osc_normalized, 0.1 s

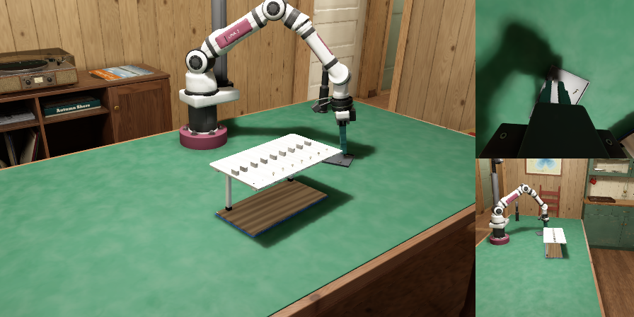R 384 303 29, 9 10 -99, 74 -68 0, 12. Camera 1231 -710 570, -75 52 -41, 57 82 0

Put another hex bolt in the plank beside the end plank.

[-0.005, 0.004, -0.006, 0.000, 0.000, 0.000, 0.62]
